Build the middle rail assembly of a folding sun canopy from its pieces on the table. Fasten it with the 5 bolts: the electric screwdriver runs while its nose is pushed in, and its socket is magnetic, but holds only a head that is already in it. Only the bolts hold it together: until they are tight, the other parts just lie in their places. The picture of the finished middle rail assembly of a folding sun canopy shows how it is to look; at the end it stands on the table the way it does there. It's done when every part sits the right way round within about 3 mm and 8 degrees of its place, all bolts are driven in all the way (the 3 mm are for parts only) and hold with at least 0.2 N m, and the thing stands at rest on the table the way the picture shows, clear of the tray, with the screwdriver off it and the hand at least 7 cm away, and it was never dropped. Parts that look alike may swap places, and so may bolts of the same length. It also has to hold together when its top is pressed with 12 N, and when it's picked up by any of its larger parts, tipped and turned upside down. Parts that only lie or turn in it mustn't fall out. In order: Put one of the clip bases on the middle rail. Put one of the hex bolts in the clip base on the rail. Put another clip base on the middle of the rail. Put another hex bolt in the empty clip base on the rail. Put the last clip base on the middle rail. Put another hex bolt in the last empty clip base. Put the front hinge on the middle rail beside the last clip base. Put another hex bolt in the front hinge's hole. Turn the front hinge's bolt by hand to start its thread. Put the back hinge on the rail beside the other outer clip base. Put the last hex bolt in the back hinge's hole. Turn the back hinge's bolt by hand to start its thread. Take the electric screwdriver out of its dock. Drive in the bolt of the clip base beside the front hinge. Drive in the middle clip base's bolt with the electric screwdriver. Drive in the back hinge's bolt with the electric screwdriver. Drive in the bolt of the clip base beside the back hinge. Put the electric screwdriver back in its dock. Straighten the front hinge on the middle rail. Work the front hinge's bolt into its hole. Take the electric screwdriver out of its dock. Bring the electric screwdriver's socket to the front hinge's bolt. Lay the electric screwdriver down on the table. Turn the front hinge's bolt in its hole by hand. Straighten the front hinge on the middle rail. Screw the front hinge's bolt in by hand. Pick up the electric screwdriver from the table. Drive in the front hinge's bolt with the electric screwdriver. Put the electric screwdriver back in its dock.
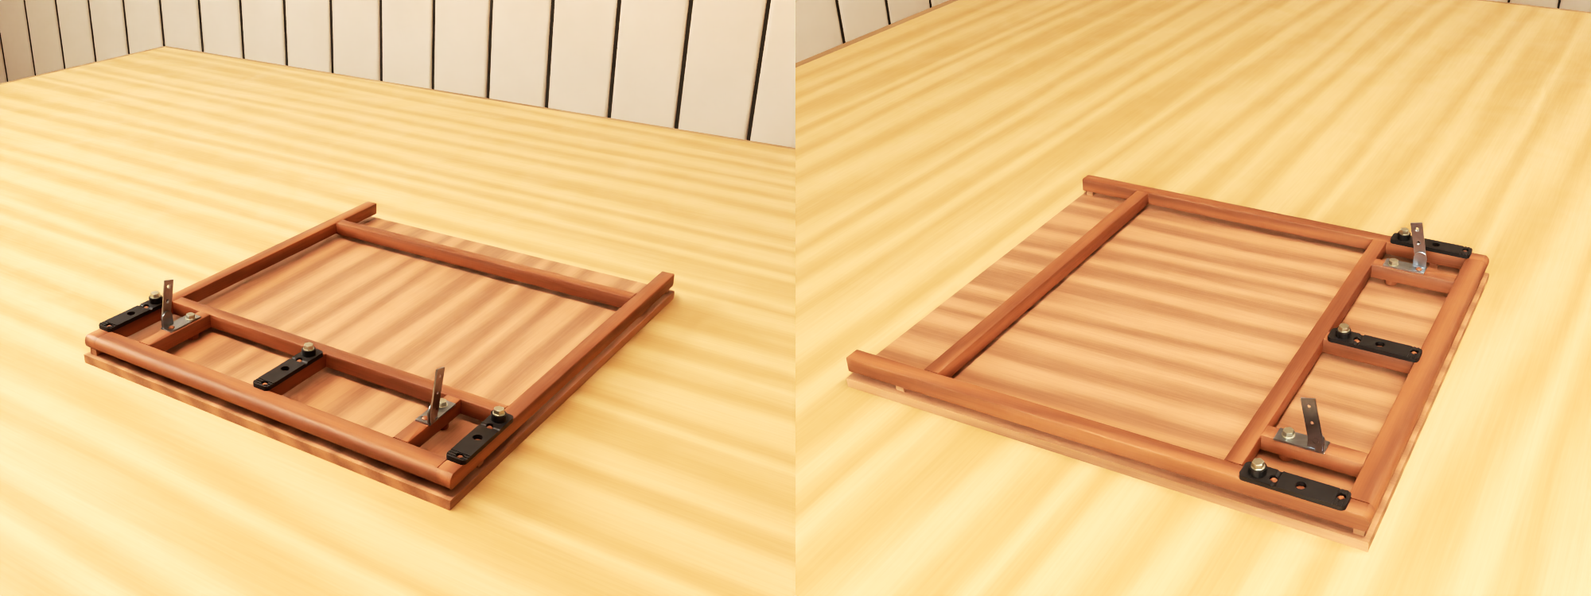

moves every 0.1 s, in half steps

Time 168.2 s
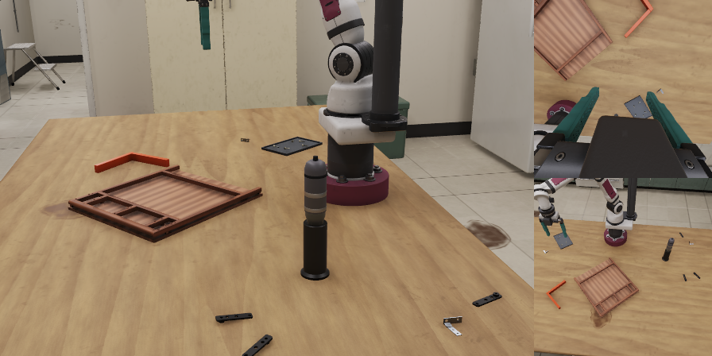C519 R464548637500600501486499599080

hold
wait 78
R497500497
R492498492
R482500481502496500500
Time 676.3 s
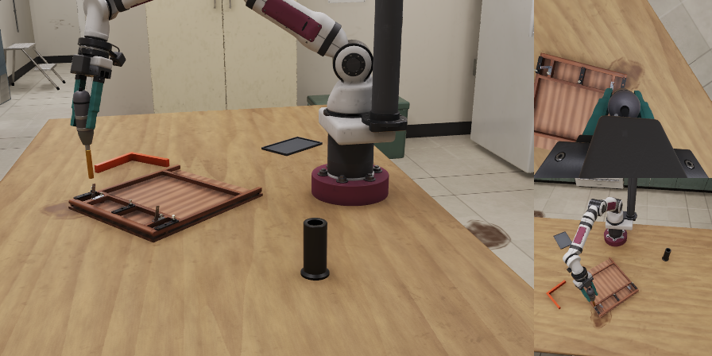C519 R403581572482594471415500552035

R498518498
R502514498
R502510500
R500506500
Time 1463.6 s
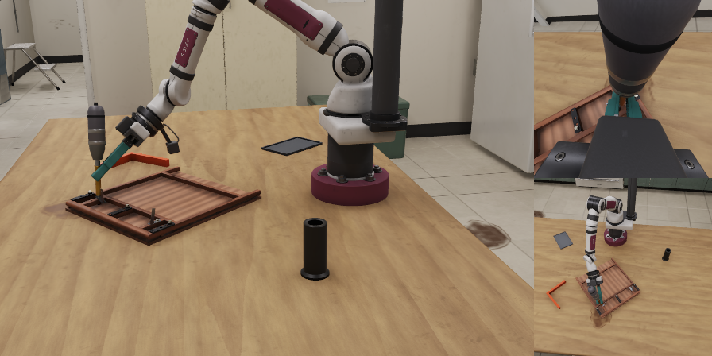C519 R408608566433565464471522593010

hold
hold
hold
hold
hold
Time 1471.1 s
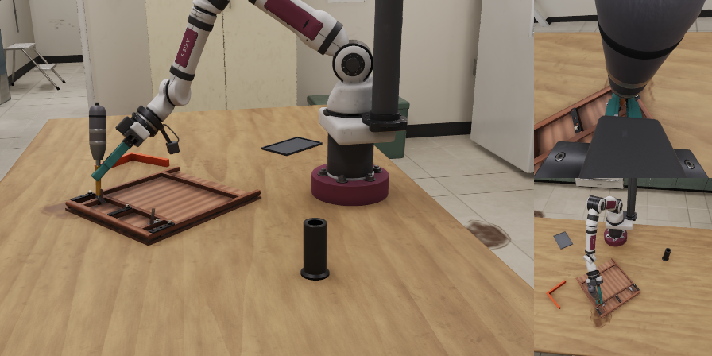C519 R408608566433564464471522593010

hold
R498500500500498500500
hold
R500500500500498502500
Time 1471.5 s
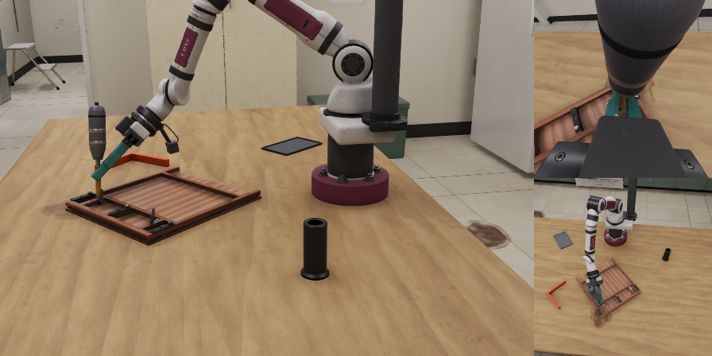C519 R408608566433565463470523593010

hold
hold
hold
hold
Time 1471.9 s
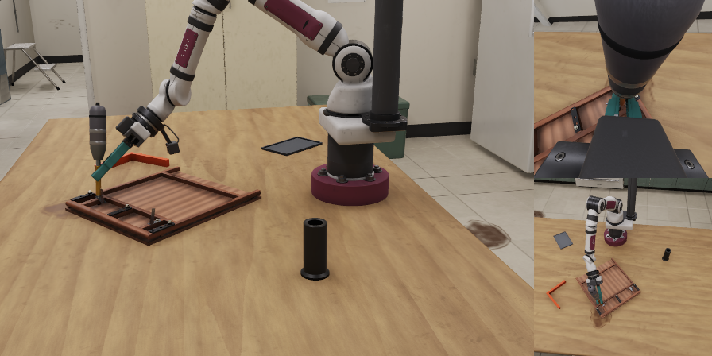C519 R408608566433564462469522593010

hold
hold
R498500500
hold
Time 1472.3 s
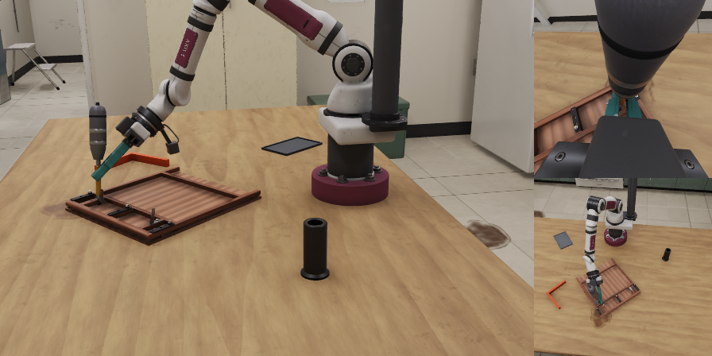C519 R408608566433564462469522592010

R498500502
R498502502498500498500
R495502503495498495500
R495502505490498491500
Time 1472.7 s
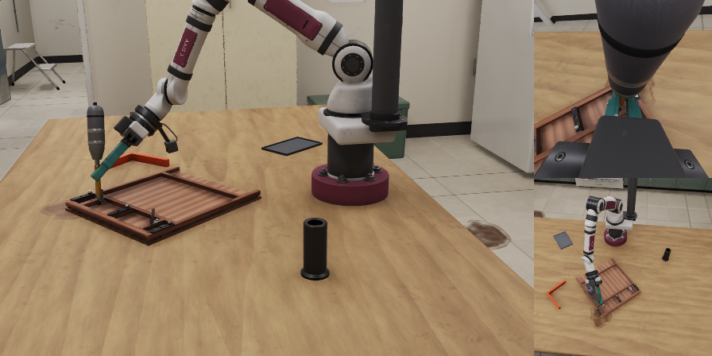C519 R408608566436565459469526591010

R495502505490498491500
R494502507490498491500
R494502507490498491500
R492502506488498489500
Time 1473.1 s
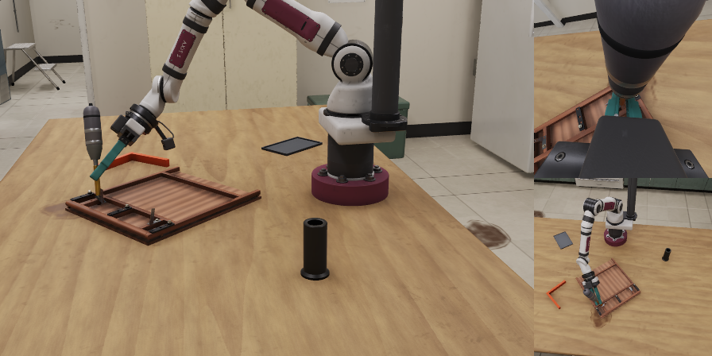C519 R407608567442566452469536588010

R493502505490500490500
R493502505490500490500
R495502505490498491500
R495502505490498491500
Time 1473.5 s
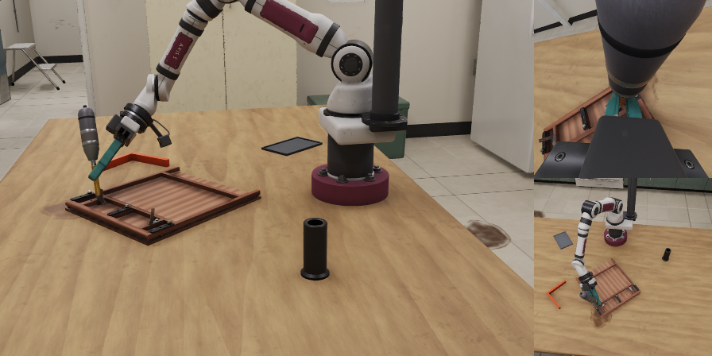C519 R406608568448566446471546584010

R495502505488498489500
R495502505488498489500
R495502503490498491500
R495502503493500494500
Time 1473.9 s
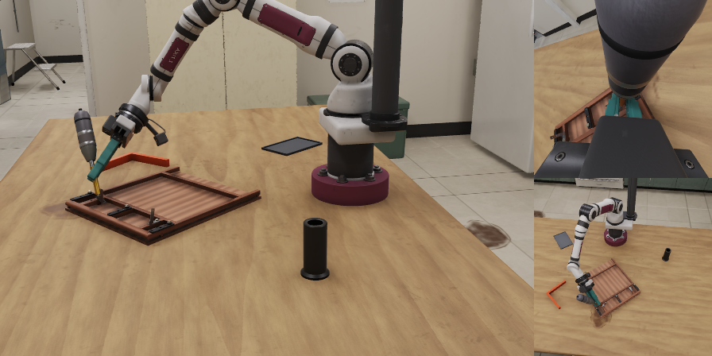C519 R405609569454565439473555579010

R496502501495500495500
R498500502497500497500
hold
R500496502
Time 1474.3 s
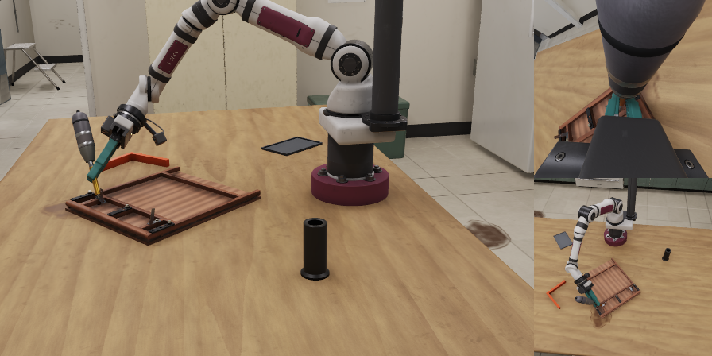C519 R405609569456564438475558578010

R500494502
R500490502
R500488502
R499488504
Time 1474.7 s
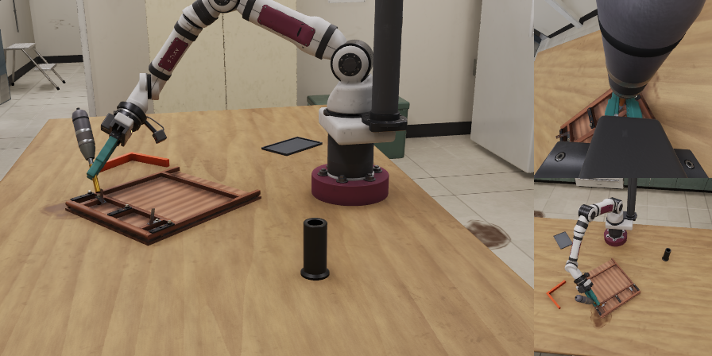C519 R405607569456565438475557578011

hold
hold
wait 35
R500498500502500500490
R500494500
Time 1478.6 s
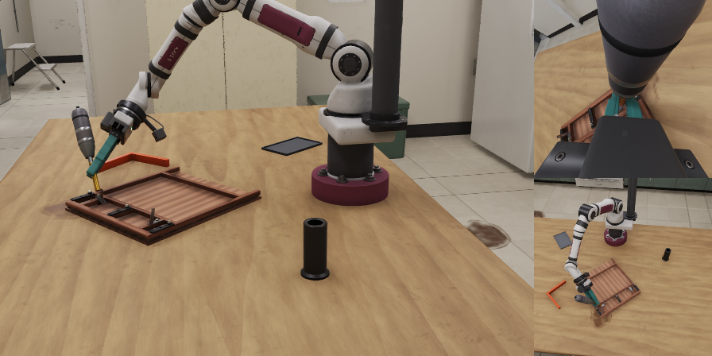C519 R405607569456565438475557578011

R500490500
R500488500
R500484500
R500482500
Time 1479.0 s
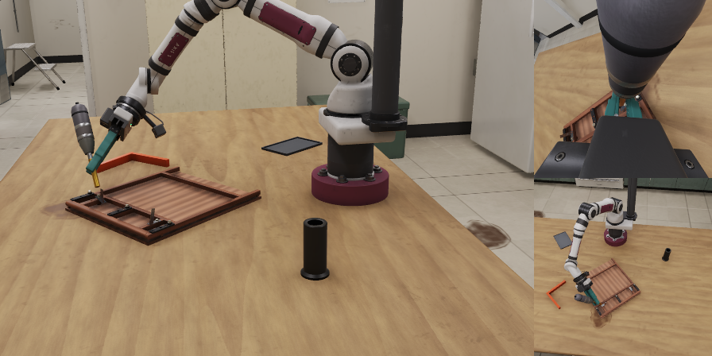C519 R405604569456565438475557578011

R500484500
R500490500
hold
hold
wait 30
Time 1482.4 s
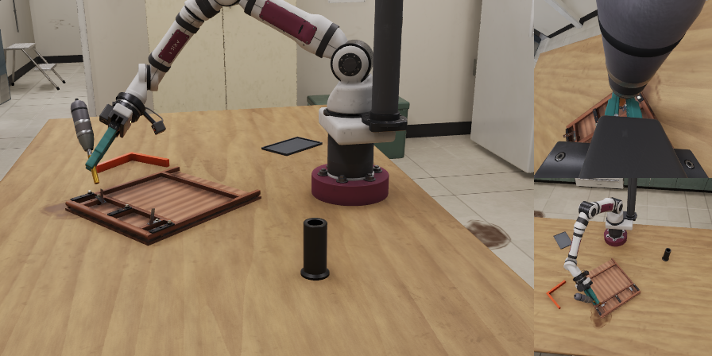C519 R405603569456565438475557578011

R500494500
R502490500
R502486498505500503500
R501482496511500507500
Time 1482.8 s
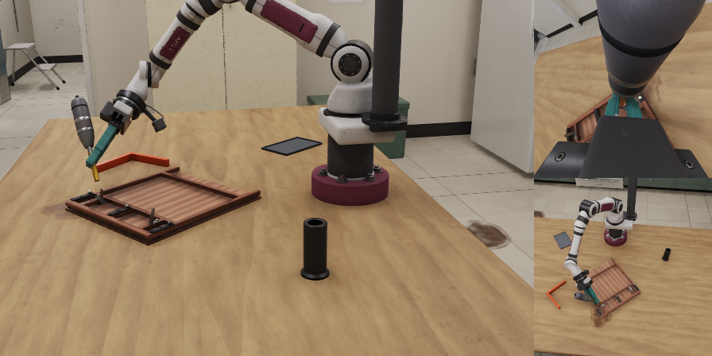C519 R405601569455566440474555579011

R502478492520502513500
R504478491527502518500
R507482489534502520500
R507484487538502521500
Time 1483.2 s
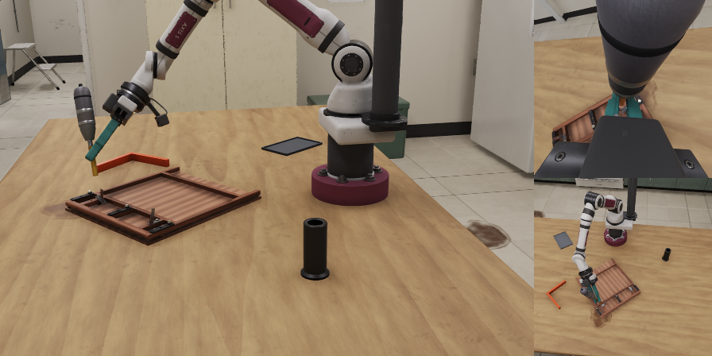C519 R406597567445570454470534589010

R507486487539502519500
R509488490535502516500
R511488486528502513500
R515488481521504509500
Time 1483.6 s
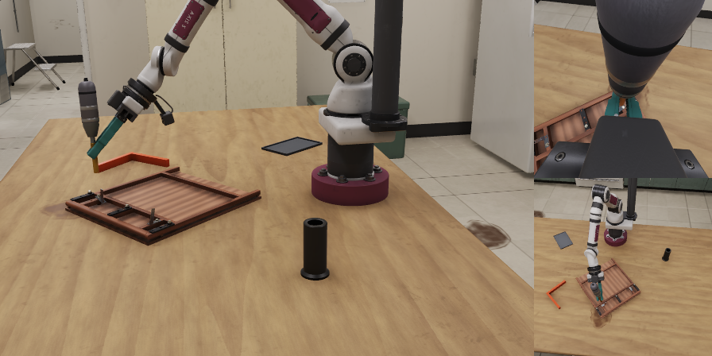C519 R408595564437572472469509594010

R523490470508506500500
R534492460495506493500
R543492448485508486500
R548494441478510481500
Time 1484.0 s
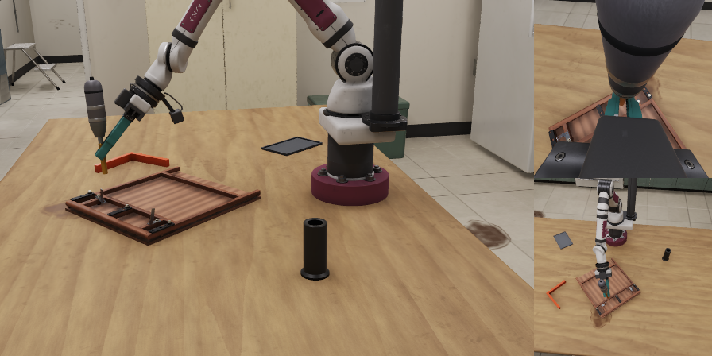C519 R416593555440575473475515596010

R552496436476510478500
R554498434476510478500
R554500432477512476500
R554498432477512476500
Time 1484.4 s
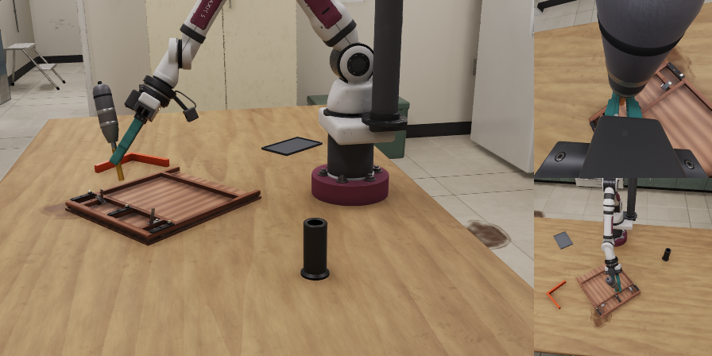C519 R426592542449579466487532594010

R554498432479512475500
R554498434480512473500
R553502436481512473500
R553504436483514474500
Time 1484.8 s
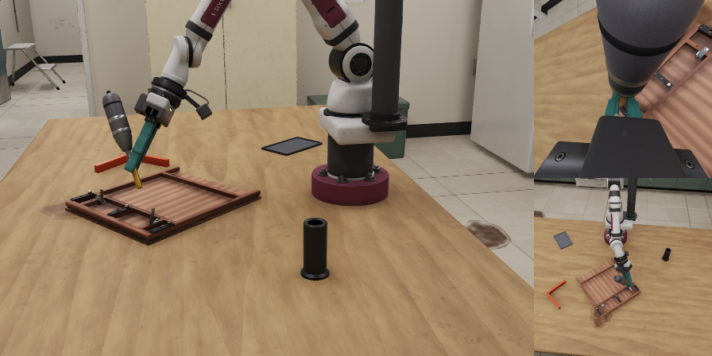C519 R437592529459582459503546589010

R554502434485514474500
R556502435488514473500
R556502435488514473500
R553504436490514473500
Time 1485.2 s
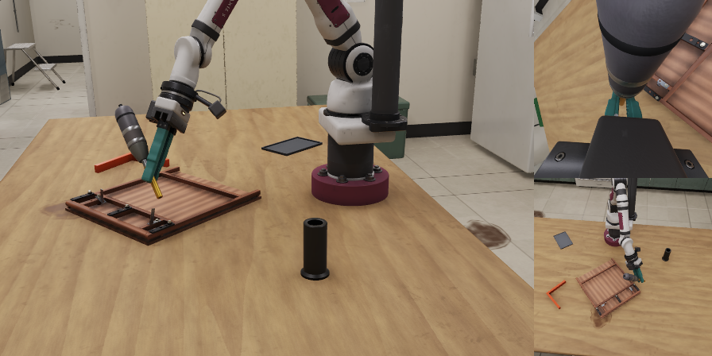C519 R448593515470585456521551583010

R553504436492516472500
R555504437494516472500
R555504437494516472500
R555504437496516472500
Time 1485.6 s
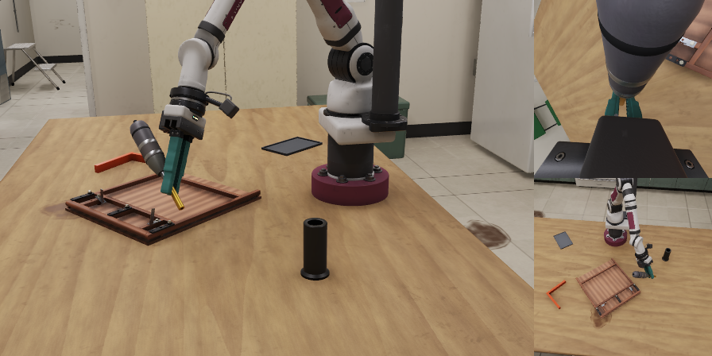C519 R459594502481587455541549577010

R554506434498516473500
R553510436498516475500
R553510438499518475500
R553510438501518476500
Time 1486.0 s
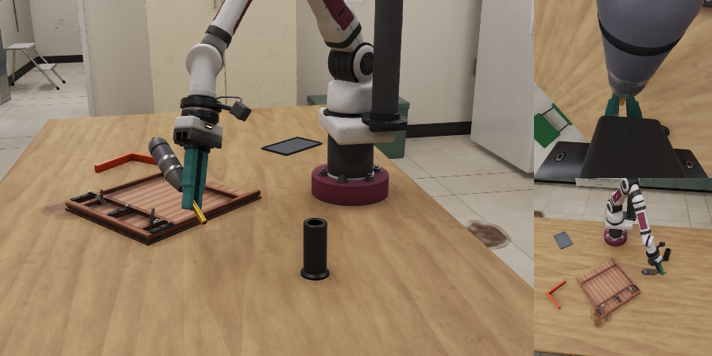C519 R470596488492589456558540571010

R553512438504518474500
R551510438504518474500
R551510440505518477500
R552512442507518477500
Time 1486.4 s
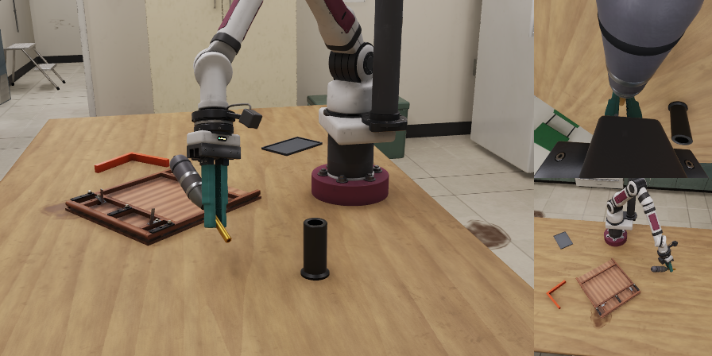C519 R481599475502591459573527563010

R553512440509518477500
R553512440509518479500
R553514440511520480500
R550518444510520482500
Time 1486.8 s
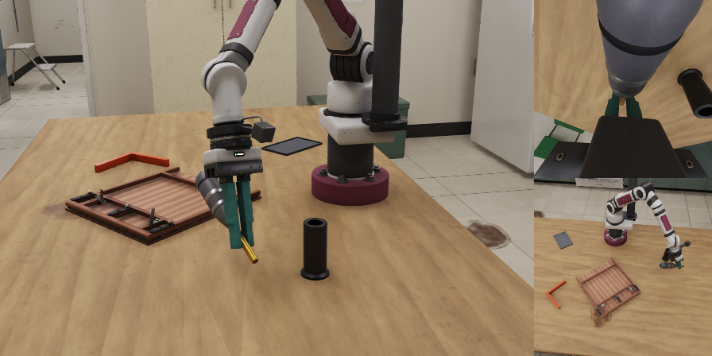C519 R492602463511593465583511554010

R544522453510516484500
R535524463507514487500
R524528475506510491500
R513534487
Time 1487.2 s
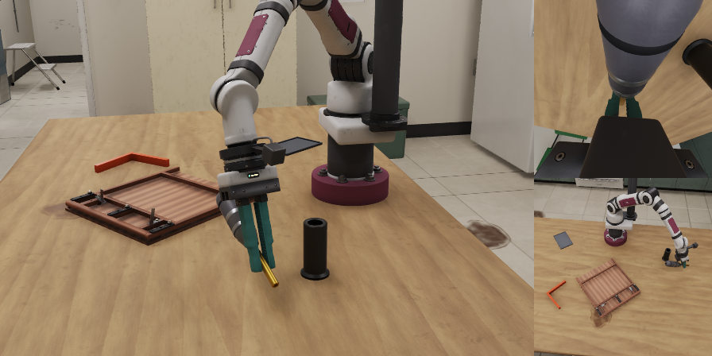C519 R499607455516594468588501547010

R503534497502502498500
R500528500
R498520502
R498512502
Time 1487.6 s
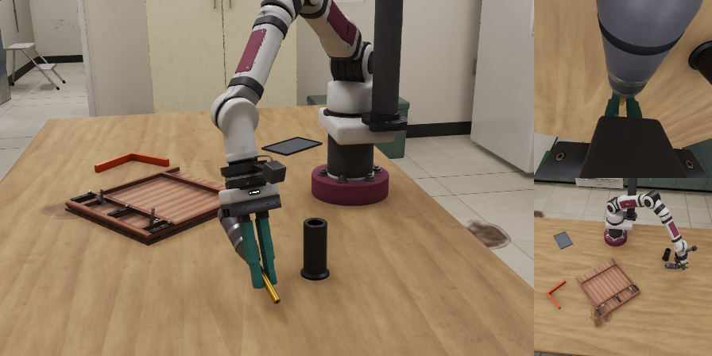C519 R499613455516593468588501547010

R500506502
hold
hold
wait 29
R500500500500500500500
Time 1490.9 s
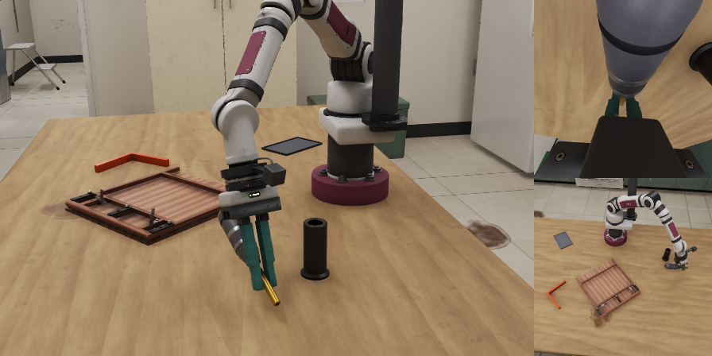C519 R499614455516594468588501547010

R500502500495500497500
R500504500491500494500
R498504502488500491500
R499506504486500491500
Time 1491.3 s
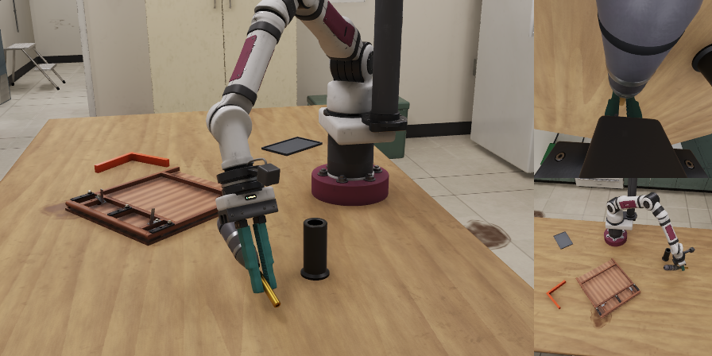C519 R499615455521590461588500547010

R499506504483500492500
R500506502483500492500
R500506502483500492500
R500506502485500493500
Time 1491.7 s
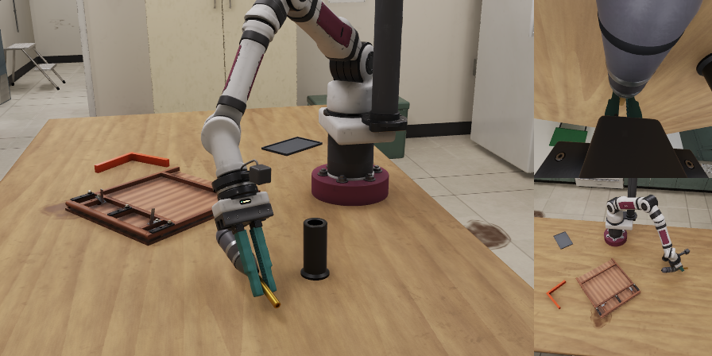C519 R499617455526583450588500547010

R500506502487500493500
R500506502489500493500
R500504500489500493500
R500504500489500493500
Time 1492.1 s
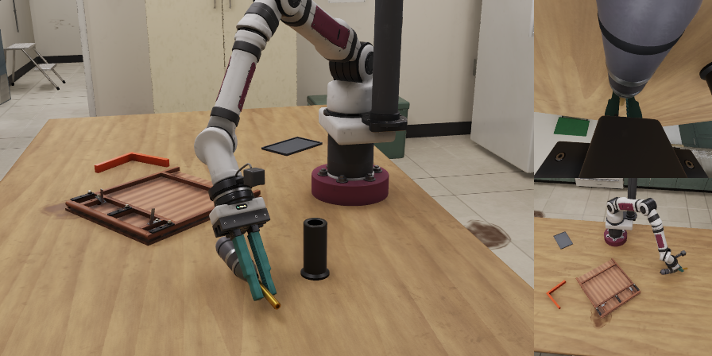C519 R499618455530576443588500547010

R500504500491500494500
R500504500493500496500
R498502500494500499500
R500502502494502499500
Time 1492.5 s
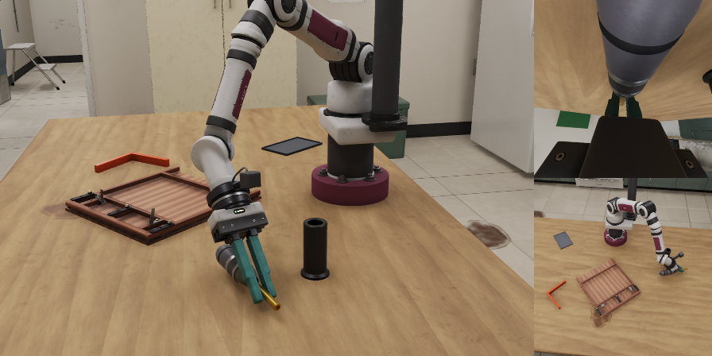C519 R499619455532572439588500547010

R500502502
R500502500500500498500
hold
hold
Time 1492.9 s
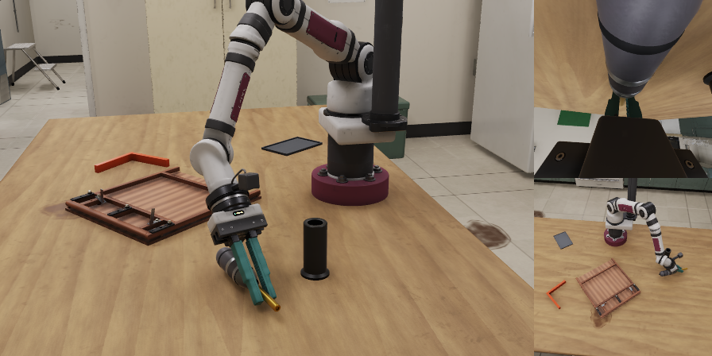C519 R499619455533571438588499547010

R500498502500500502500
hold
hold
R500500500
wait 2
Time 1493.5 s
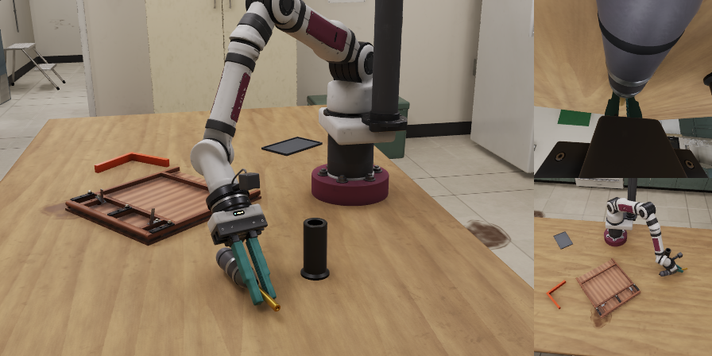C519 R499619455533571437588500547010

hold
hold
R500500500
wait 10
R500500502
hold
hold
R500500500
hold
hold
hold
hold
hold
hold
hold
hold
R500502502
hold
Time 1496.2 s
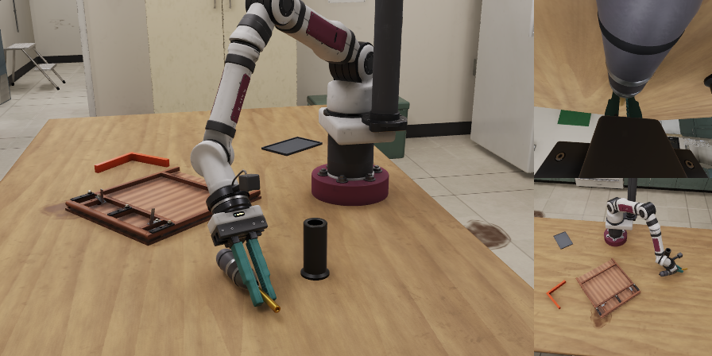C519 R499620455533571437588500547010

hold
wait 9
R500502502
hold
hold
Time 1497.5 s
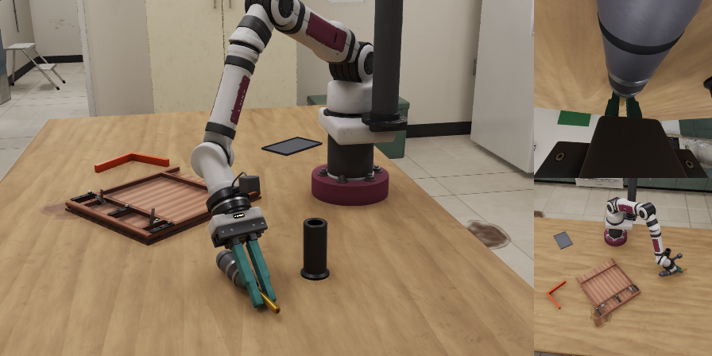C519 R499621456533571437588500547010

hold
hold
hold
hold
hold
hold
hold
hold
R500500500
hold
hold
hold
hold
hold
hold
hold
hold
hold
hold
R500500500
R500502500
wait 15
R500500502500500500509
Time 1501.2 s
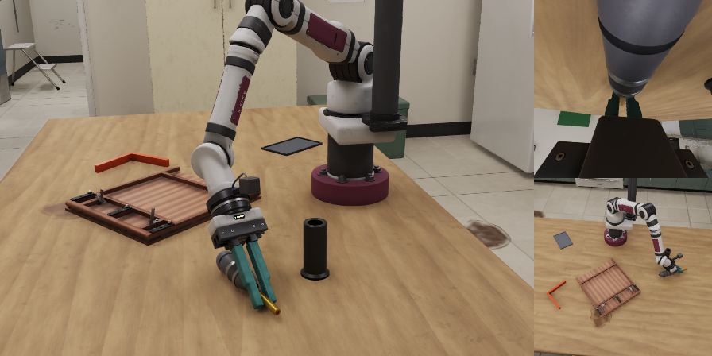C519 R499621455533571438588500547010

hold
hold
hold
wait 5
R500500500502500500514
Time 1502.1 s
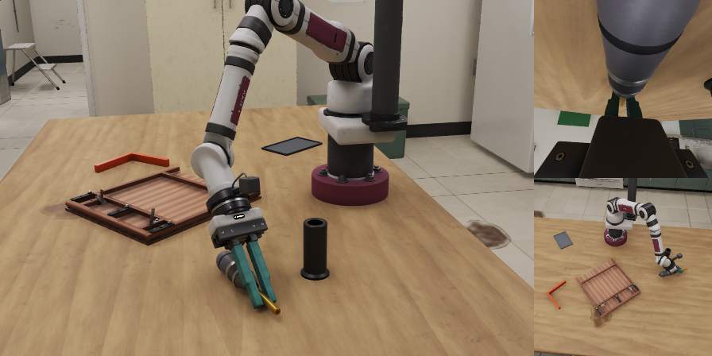C519 R499621456533571437588500547011

R500502500500500498504
hold
hold
hold
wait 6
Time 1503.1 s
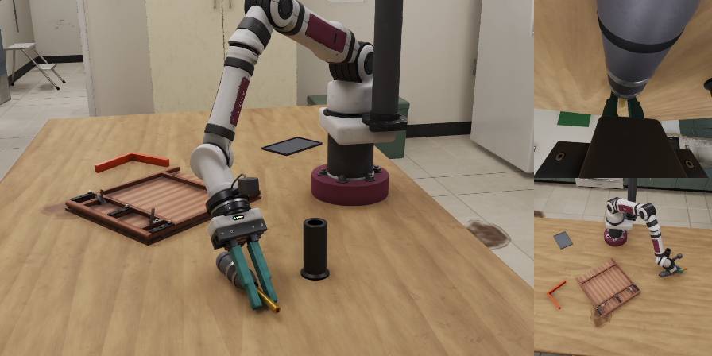C519 R499621455533571438588500547015

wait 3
R500500500500500500515
R500496500
R500492500
R500488500
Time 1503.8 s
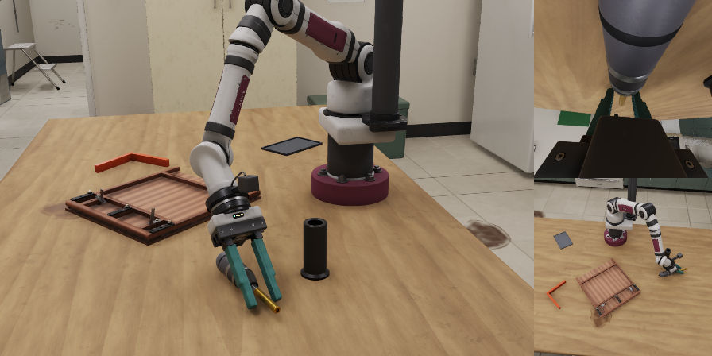C519 R499620455533571437588500547030

R500484500
R500482500
R500482498
R502486500
